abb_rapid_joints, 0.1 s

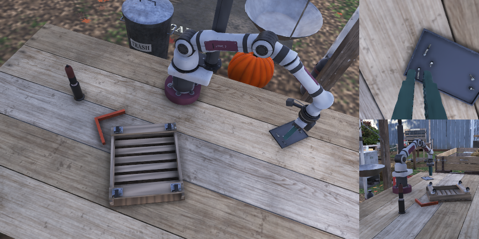R joints -80 60 62 -25 76 -3, 100 497 53, 4 -10 -99, -89 44 -8, 11. Camera 806 200 986, -54 -13 -83, -33 94 7
MoveAbsJ [-80.1,59.8,61.6,-24.9,75.6,-2.9], vmax, fine, tool0;
g_MoveTo 11.4;

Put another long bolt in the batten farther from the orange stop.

MoveAbsJ [-80.1,60.1,61.6,-24.8,75.2,-2.7], vmax, fine, tool0;
